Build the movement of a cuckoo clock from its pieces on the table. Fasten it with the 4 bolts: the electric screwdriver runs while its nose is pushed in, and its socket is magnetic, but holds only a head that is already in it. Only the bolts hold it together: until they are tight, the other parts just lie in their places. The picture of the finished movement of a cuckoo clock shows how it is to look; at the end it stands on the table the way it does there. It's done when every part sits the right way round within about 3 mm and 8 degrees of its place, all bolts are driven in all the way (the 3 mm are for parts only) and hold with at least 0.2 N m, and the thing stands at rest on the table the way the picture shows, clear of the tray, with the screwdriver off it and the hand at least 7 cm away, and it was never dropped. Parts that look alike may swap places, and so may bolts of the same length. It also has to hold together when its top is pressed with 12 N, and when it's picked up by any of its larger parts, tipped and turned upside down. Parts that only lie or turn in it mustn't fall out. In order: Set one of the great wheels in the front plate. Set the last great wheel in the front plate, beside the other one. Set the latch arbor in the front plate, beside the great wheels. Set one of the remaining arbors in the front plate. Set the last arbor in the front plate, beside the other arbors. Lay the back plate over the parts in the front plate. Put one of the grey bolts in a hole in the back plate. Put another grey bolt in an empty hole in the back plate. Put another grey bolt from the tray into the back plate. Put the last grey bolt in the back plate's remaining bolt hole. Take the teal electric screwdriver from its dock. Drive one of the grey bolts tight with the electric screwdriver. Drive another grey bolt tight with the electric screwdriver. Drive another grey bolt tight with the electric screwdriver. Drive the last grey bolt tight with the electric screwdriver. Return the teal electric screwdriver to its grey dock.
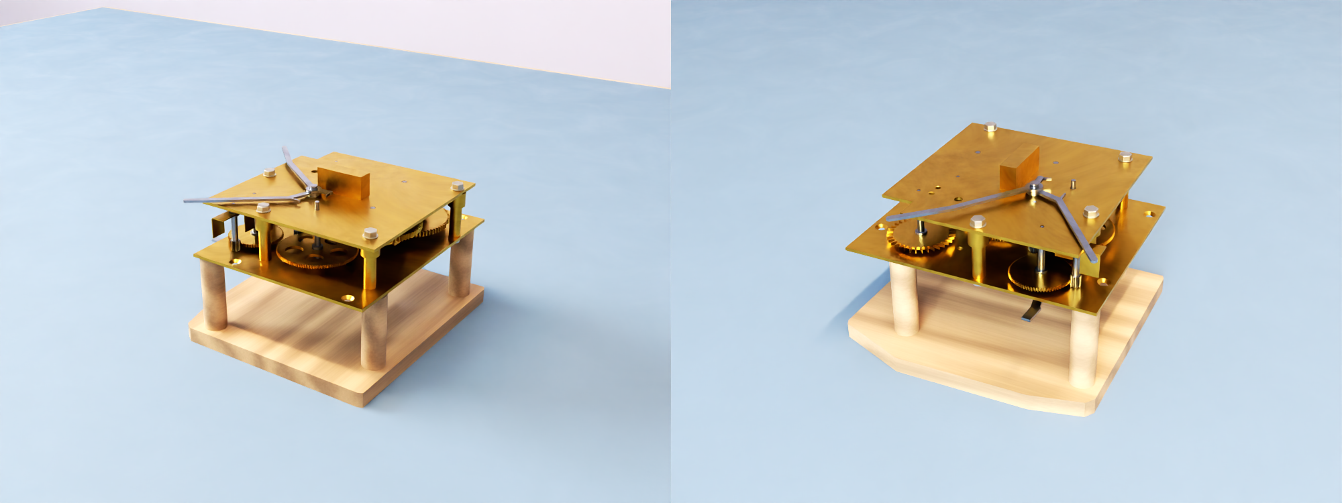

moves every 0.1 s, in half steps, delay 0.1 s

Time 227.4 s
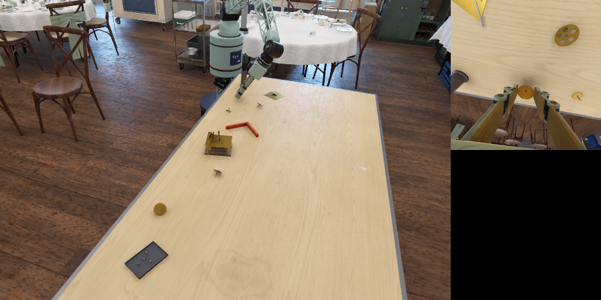C536 R528704677443581516473500404048e552573761

R509510498507498533500
R506508501503500519500
hold
hold
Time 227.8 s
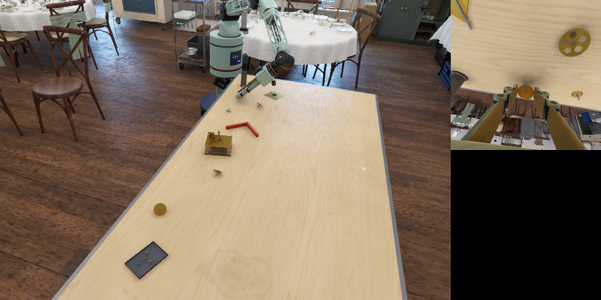C536 R529705677432571518473499404048e558584759

hold
hold
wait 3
R500502500
R500506500
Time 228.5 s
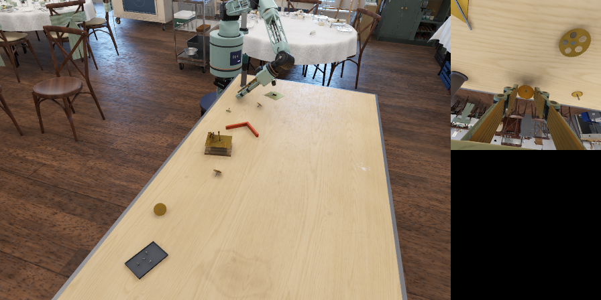C536 R529705677432571518473499404048e558584759

R500506500
hold
hold
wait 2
R500500500
